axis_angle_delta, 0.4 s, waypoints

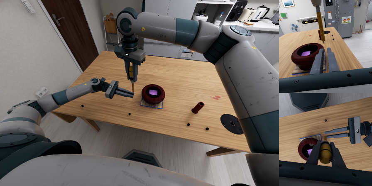R 508 137 1070, -1 1 -100, 35 94 0, 29. L 508 149 910, 0 -98 -21, -100 0 0, 14. Base. Camera 130 18 1427, 61 12 -78, 20 -98 0

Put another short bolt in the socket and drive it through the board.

right position: 9.8 -10.4 -3.6; gripper: 1.9
left position: 3.5 11.8 -2.0; rotation: 0.91 -0.42 0.03 26.9
base: 0.0 0.0 0.0
